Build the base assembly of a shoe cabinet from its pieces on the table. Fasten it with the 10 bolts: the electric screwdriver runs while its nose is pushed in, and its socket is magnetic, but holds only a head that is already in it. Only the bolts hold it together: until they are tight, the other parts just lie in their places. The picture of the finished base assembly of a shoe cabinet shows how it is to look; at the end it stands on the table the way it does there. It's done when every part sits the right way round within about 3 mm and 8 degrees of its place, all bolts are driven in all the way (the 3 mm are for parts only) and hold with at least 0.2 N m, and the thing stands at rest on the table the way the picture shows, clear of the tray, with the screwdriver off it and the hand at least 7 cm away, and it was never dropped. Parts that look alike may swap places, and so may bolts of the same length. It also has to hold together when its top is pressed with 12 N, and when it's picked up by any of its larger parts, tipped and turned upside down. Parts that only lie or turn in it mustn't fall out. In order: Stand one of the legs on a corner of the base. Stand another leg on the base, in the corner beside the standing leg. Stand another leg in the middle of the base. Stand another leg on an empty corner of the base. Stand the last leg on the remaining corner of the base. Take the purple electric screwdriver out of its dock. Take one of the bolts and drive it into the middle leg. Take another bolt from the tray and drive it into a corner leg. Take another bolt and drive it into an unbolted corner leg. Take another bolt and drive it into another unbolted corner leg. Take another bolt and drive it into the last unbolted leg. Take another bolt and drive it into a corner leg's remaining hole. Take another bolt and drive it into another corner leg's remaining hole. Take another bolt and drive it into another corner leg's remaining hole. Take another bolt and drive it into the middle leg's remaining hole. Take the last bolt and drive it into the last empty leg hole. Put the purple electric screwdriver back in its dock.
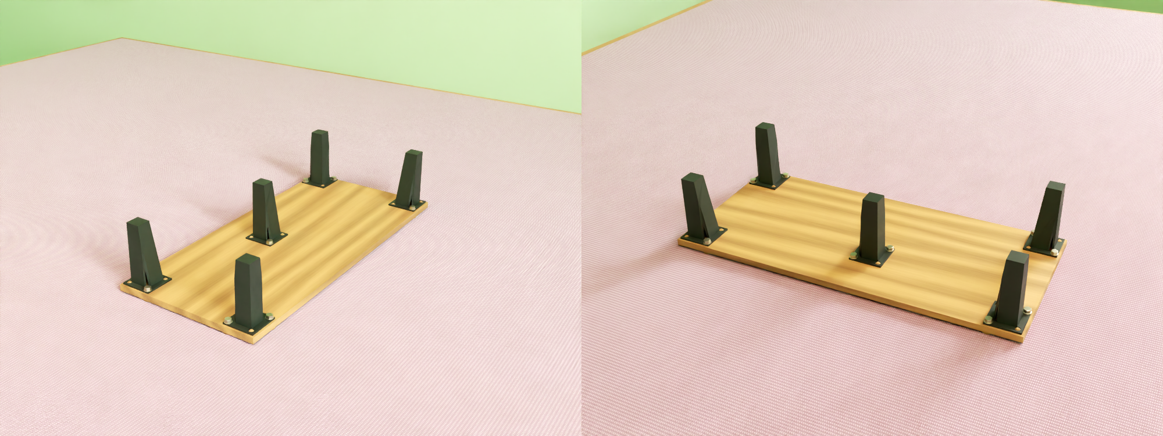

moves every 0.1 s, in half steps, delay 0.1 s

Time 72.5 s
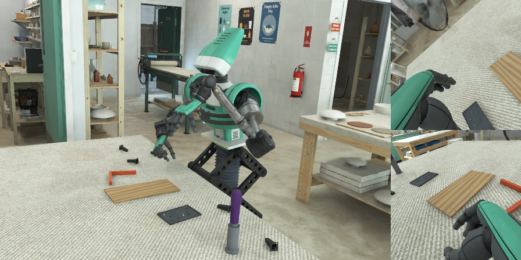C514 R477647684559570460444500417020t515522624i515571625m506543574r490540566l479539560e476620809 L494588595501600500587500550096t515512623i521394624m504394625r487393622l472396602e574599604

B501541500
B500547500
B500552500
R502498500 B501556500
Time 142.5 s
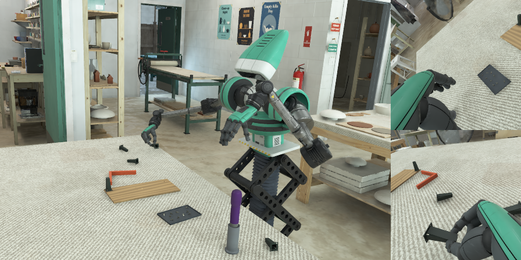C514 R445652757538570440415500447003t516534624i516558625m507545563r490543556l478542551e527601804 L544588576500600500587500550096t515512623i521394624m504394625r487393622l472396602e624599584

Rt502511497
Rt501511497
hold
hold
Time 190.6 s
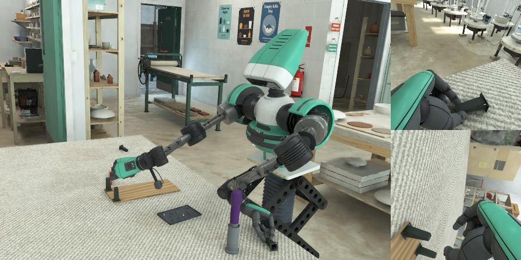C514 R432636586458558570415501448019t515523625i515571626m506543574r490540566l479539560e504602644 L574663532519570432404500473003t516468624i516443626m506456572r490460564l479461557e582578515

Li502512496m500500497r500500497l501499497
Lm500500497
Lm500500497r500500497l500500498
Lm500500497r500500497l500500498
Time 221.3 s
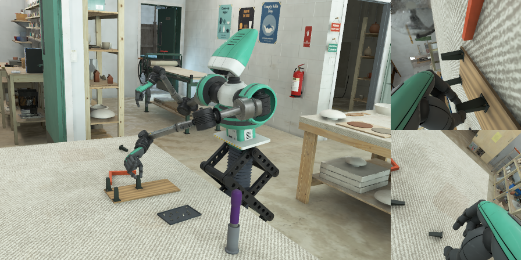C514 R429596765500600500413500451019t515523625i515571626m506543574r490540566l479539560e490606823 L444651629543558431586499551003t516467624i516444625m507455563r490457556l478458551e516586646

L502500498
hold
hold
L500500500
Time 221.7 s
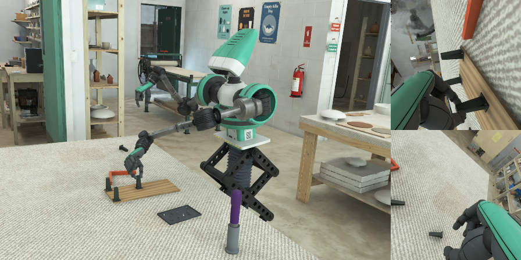C514 R429596765500600500413500451019t515523625i515571626m506543574r490540566l479539560e490606823 L444651629542558430586499551003t516467624i516444625m507455563r490457556l478458551e516586645

hold
hold
hold
hold
hold
hold
hold
hold
hold
hold
hold
hold
hold
hold
hold
hold
hold
hold
hold
Lt502488497
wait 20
Lt501492498i501507498
Lt500498500i500502500
Lt500501500i500499500
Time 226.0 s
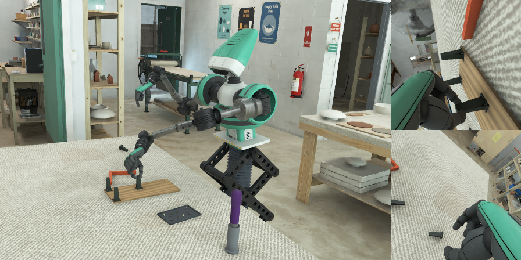C514 R429596766500600500413500451019t515523625i515571626m506543574r490540566l479539560e490606823 L444651629542558430586499551003t516467624i516443626m507455563r490457556l478458551e516586645

Lt500502500
Li500499499
Lt501502500i500498500
Lt500505500i499492500m500500502r500501502l500501501
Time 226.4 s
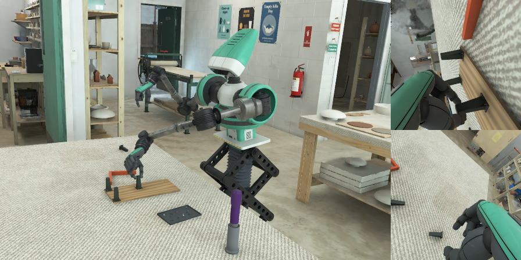C514 R429596765500600500413500451019t515523625i515571626m506543574r490540566l479539560e490606823 L444651629542558431586499551006t515469625i516442626m507455563r490457556l478458551e516586645

Lt500504500i499493500m500503504r500503503l500501503
Lt499501500m500500505r500501505l500501503
Li500499500m500502505r500501504l501501505
Lm500500507l500500503
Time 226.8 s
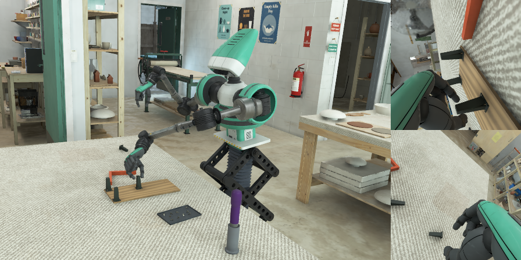C514 R429596765500600500413500451019t515523625i515571626m506543574r490540566l479539560e490606823 L444651629542558431586499551013t515473625i515434625m507456567r490459560l478460554e516586645

Lr500500502l500500503
Lm499499504r500500502
Ll500500502
Lr500500502
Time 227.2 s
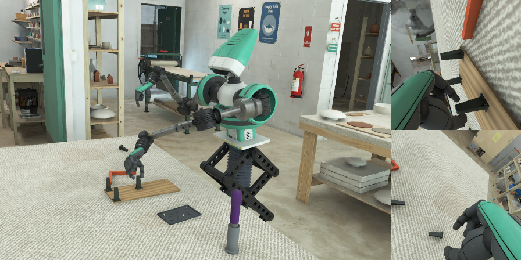C514 R429596765500600500413500451019t515523625i515571626m506543574r490540566l479539560e490606823 L444651629542558431586499551012t515472625i516434626m506457574r490459564l478460558e516586645

Lr500501503l501501502
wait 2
Lt500501500i500498500
L498494504t500502500
L496484508
L492470514t500504500i499496500
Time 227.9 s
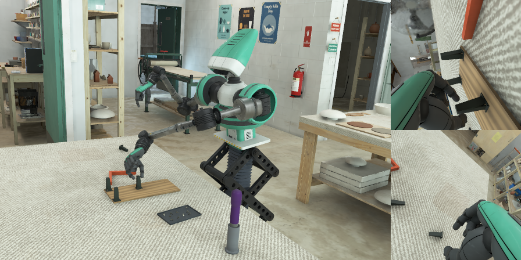C514 R429596765500600500413500451019t515523625i515571626m506543574r490540566l479539560e490606823 L444651629543558431586499551013t515473625i516433626m506457574r490460566l479461560e516586646

L489456518t500501500i499499500
L487448520t500503500i499497500e494488504
L485446521i500498500e496498504
L488458514500500498500
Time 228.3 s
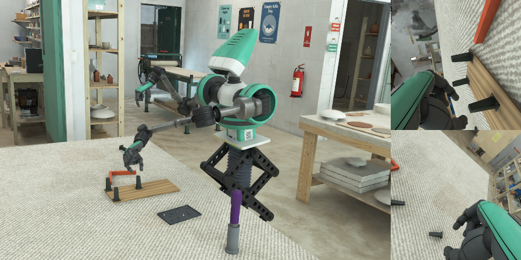C514 R429596765500600500413500451019t515523625i515571626m506543574r490540566l479539560e490606823 L441642633542558431586499551017t515476625i515431626m506456574r490460566l479461560e515583646

L492470508e500502504
L496484504
hold
hold
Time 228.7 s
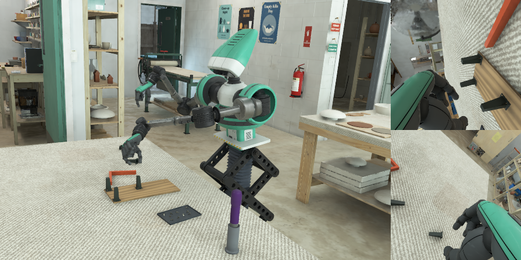C514 R429596766500600500413500451019t515523625i515571626m506543574r490540566l479539560e490606823 L440636635543558431586498551020t515477625i515429626m506456574r490460566l479461560e515583647

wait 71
R500500498
R498510494496496498500
R491522484492492494500
R481542465484486491500
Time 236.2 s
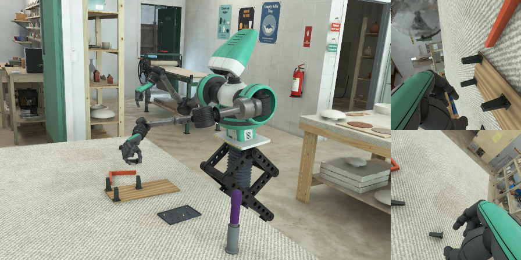C514 R429597765501600498414500449019t515523625i515571626m506543574r490540566l479539560e491607822 L440636635543558431586498551020t515477625i515429626m506456574r490460566l479461560e515583647

R470558449480480487500
R464572441475476481500
R462578443473474479500
R462582443473474479500
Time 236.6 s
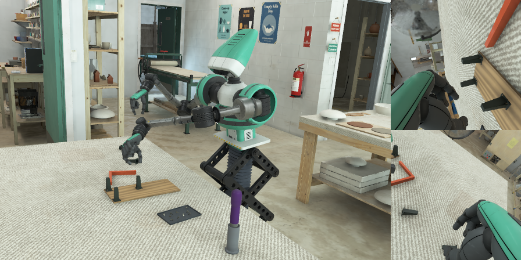C514 R423610754514598485422501437019t515523625i515571626m506543574r490540566l479539560e489611817 L440636635543558431586498551020t515477625i515429626m506456574r490460566l479461560e515583647

R462582443473474479500
R462580441475474477500
R460580439477474475500
R460580435479474475500
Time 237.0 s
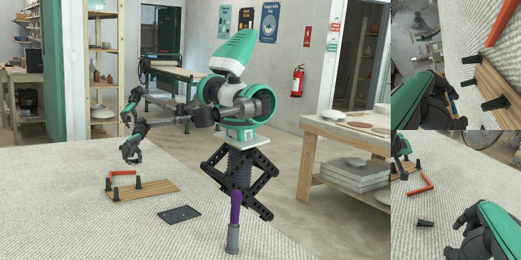C514 R416626741534590472436501423019t515523625i515571626m506543574r490540566l479539560e481615806 L440636635543558431586498551020t515477625i515429626m506456574r490460566l479461560e515583647

R462580433479476475500
R466572437483478475500
R470564445485478476500
R479550457489482482500
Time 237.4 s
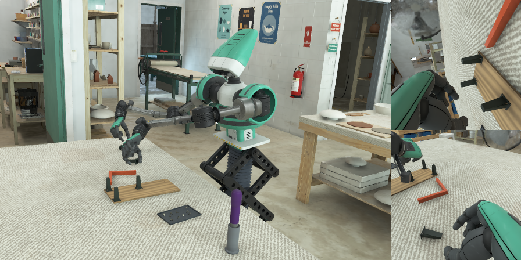C514 R409640730554578469449501414019t515523625i515571626m506543574r490540566l479539560e473615791 L440636635543558431586498551020t515477625i515429626m506456574r490460566l479461560e515583647

R487534468494488488500
R493516482
hold
R500500500500500500500
